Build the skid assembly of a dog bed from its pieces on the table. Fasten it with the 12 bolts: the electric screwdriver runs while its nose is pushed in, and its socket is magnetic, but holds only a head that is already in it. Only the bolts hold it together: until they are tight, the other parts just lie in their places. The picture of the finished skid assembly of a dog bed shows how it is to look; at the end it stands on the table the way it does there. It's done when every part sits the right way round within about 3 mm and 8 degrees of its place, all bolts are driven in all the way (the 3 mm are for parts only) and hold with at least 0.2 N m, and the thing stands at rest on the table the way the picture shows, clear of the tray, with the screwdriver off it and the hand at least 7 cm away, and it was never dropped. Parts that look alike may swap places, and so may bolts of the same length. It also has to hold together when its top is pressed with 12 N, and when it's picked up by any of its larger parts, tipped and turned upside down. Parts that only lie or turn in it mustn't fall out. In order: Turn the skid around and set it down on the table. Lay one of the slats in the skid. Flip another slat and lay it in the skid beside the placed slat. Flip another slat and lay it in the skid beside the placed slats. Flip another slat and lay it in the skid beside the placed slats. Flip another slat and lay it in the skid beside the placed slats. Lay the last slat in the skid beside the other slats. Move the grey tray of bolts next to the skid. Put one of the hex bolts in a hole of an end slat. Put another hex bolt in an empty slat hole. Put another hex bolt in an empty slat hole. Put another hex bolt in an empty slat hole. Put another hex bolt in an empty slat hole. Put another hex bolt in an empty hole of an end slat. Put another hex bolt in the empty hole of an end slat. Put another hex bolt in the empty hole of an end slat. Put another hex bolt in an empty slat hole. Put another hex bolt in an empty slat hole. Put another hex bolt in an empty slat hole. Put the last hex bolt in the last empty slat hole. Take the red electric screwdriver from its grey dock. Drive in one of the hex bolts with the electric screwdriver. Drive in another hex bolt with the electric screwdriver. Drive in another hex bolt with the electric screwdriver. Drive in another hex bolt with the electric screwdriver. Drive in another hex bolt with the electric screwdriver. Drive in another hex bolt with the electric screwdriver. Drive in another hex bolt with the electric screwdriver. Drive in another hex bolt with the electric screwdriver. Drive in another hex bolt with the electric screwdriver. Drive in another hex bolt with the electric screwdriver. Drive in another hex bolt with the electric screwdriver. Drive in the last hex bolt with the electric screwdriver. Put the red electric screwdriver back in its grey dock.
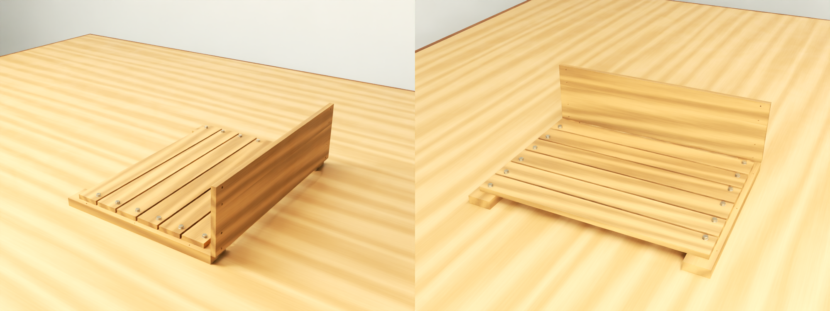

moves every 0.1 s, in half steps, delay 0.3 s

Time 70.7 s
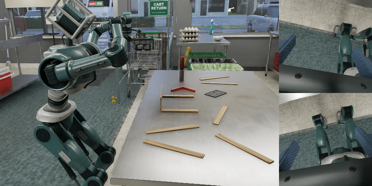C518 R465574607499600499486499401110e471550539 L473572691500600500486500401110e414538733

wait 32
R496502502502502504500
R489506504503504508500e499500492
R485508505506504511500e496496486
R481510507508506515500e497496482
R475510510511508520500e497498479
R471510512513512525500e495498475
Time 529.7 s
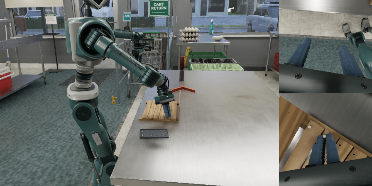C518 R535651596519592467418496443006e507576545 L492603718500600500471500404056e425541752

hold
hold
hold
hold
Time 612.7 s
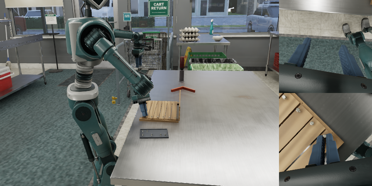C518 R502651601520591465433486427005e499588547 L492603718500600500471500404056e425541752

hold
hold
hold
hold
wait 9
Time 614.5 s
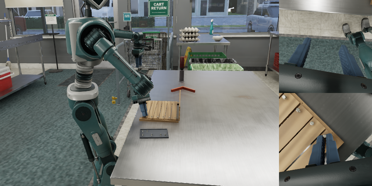C518 R502651601520591465433486427005e499588547 L492603718500600500471500404056e425541752

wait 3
R498500499498500499514
R498500499498500499507
R500500500500500500500
hold
R502498501
R502482501502502501500
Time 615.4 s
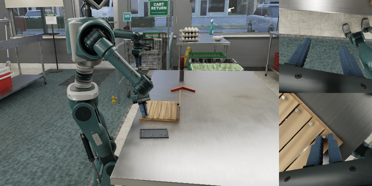C518 R502651601520591464433486427012e499588547 L492603718500600500471500404056e425541752

R501466498506504505500
R506468484512510510504
R513480469518516518500
R518492460523518520500e491468424
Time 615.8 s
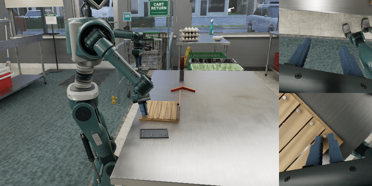C518 R502648601519592465432487428012e499587545 L492603718500600500471500404056e425541752

R520496459524520518500
R521496457526520519500
R519498456526518519500
R521498454527520515500
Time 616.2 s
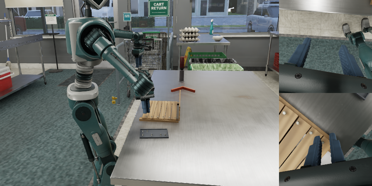C518 R505644594504597478426488434016e497581530 L492602718500600500471500404056e425541752

R521500454527520515500
R521498454527520515500
R522498453526520512504
R522498453528520511500
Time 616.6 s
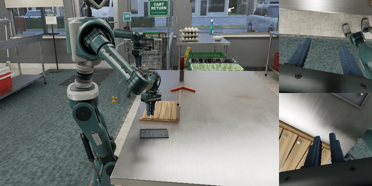C518 R509643584489599499418490444016e490573514 L492603718500600500471500404056e425541752

R519498453528520511500
R518498455529520509500
R519498456529520509500
R522496456529522509500
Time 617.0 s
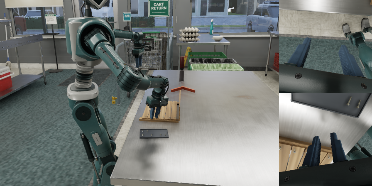C518 R514643574481596522411492455020e482566503 L492603718500600500471500404056e425541752

R524496454529522506500
R522496453529520504500
R519498453530520505500
R519500453530522505500
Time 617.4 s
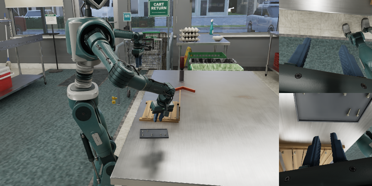C518 R519642564480587546405495469020e476560497 L492603718500600500471500404056e425541752

R519502456530522502504
R519510456530522499500
R518520460527520499500
R510532477520514501500
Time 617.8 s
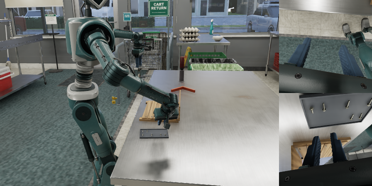C518 R523642553487574567401497484020e472559494 L492603718500600500471500404056e425541752

R504540493511508499500
R500528500
R499510502
R500502500500500500503
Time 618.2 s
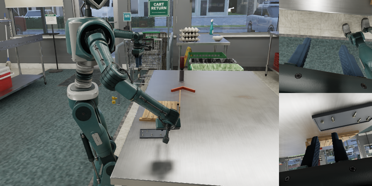C518 R526648546497561580400499497024e470567497 L492603718500600500471500404056e425541752

hold
R502500501499500502494
hold
R500498500500500500500
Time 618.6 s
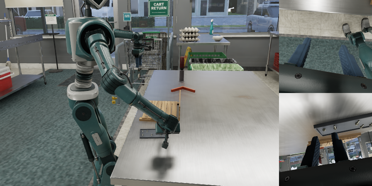C518 R526650546498560580400499498027e470568498 L492603718500600500471500404056e425541752

hold
hold
hold
hold
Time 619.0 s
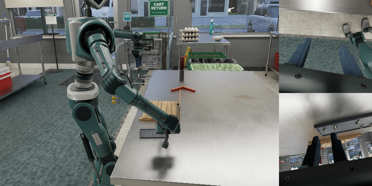C518 R527650546498560580400499498021e470568498 L492603718500600500471500404056e425541752

hold
hold
hold
hold
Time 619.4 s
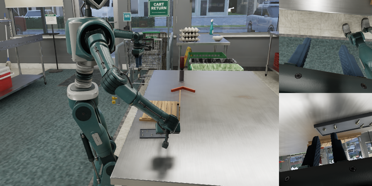C518 R527650546498560580400499498021e470568498 L492603718500600500471500404056e425541752

hold
hold
hold
hold
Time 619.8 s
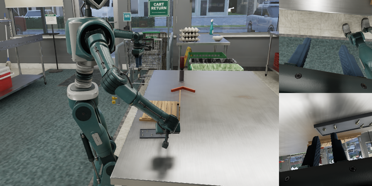C518 R527650546498560580400499498021e470568498 L492603718500600500471500404056e425541752

hold
hold
hold
hold
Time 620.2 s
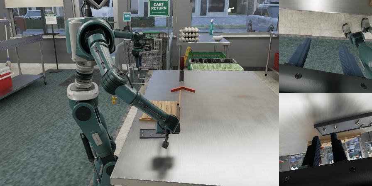C518 R527650546498560580400499498021e470568498 L492603718500600500471500404056e425541752

hold
hold
hold
hold
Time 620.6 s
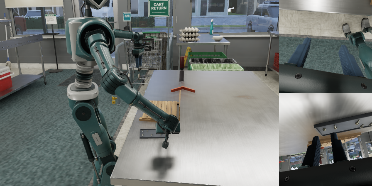C518 R527650546498560580400499498021e470568498 L492603718500600500471500404056e425541752

hold
hold
hold
hold
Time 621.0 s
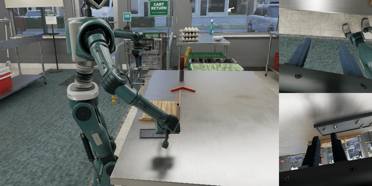C518 R527650546498560580400499498021e470568498 L492603718500600500471500404056e425541752

hold
hold
hold
hold
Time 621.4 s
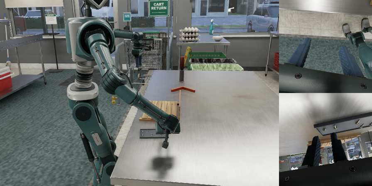C518 R527650546498560580400499498021e470568498 L492603718500600500471500404056e425541752

hold
hold
hold
hold
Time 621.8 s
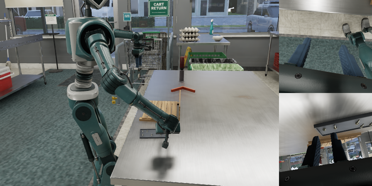C518 R527650546498560580400499498021e470568498 L492603718500600500471500404056e425541752

hold
hold
hold
hold
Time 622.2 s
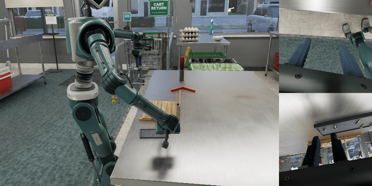C518 R527650546498560580400499498021e470568498 L492603718500600500471500404056e425541752

hold
R500504506500502500493
R500510516500508500500e500498497
R499512523500512500493
R500512518500512500500
R500510513500508500500
R500506506
R499504502
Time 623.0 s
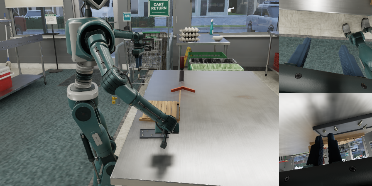C518 R526652550503560580400499504010e470568497 L492603718500600500471500404056e425541752

R496504499
hold
R496500499
R496502499
